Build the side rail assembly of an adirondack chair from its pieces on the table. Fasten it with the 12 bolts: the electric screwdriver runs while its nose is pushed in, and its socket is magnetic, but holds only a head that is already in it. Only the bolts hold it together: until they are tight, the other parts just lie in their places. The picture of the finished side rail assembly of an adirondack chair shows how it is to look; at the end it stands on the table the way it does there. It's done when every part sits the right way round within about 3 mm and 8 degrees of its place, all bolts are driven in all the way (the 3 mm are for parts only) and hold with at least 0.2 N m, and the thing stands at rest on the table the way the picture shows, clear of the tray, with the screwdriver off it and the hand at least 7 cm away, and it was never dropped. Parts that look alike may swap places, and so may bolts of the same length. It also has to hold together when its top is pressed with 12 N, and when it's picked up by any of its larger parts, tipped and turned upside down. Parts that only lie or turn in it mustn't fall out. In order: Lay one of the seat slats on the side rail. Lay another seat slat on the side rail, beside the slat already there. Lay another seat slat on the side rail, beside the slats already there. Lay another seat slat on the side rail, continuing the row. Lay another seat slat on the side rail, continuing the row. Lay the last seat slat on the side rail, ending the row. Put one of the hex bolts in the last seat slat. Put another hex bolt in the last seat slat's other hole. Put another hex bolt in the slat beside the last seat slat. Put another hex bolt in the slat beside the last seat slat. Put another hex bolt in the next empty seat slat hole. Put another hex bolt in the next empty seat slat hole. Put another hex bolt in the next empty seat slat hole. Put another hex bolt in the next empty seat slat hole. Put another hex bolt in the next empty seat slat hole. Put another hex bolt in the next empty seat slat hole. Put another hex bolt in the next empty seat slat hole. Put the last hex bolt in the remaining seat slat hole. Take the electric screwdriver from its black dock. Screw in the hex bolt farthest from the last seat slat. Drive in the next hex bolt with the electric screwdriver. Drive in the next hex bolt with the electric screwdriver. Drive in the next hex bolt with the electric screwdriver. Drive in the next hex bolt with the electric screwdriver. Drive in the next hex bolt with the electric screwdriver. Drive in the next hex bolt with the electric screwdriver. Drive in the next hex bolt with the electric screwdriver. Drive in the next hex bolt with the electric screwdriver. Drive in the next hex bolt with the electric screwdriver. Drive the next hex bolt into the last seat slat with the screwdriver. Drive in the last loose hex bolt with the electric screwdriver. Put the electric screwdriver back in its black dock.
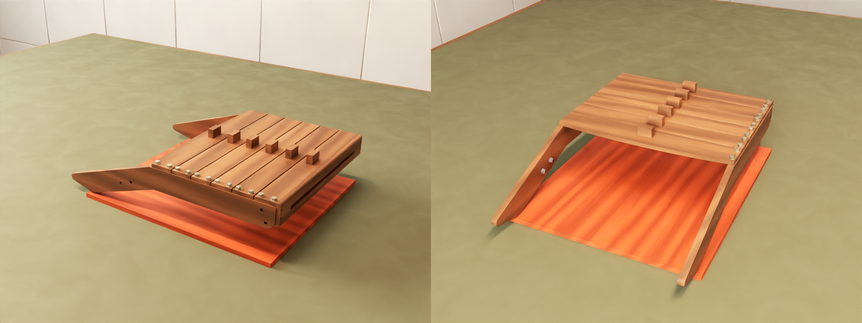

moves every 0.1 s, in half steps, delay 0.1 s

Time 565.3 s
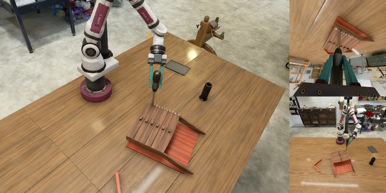C546 R522655417498569428600501498029

hold
hold
hold
hold
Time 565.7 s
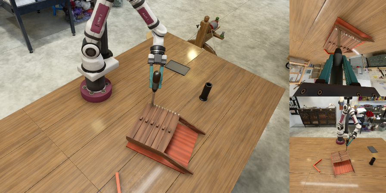C546 R522656417498569428600501498029

R498506501
hold
R500506500
R499506498
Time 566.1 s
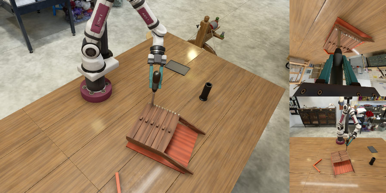C546 R522656417498569428600501498029

hold
hold
R498506501
hold
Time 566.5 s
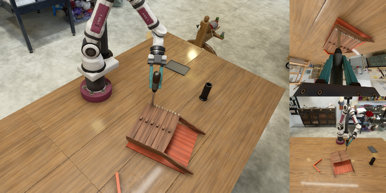C546 R522656417498570428600501498029

R500506500
hold
hold
hold
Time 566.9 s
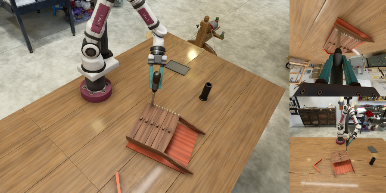C546 R522656417498569428600501498029

R497506499
hold
hold
R500506500
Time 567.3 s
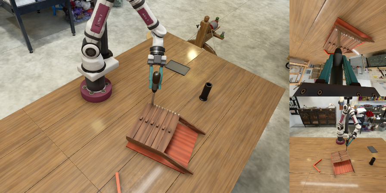C546 R522657417498570428600501498029

hold
hold
hold
hold
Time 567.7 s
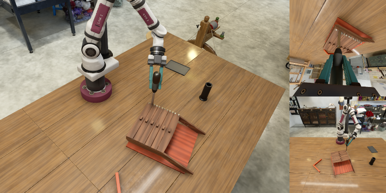C546 R522657417498569428600501498029

hold
R499506498
hold
hold
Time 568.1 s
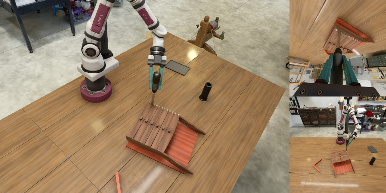C546 R522657417498570428600501498029

hold
hold
R498506501
hold
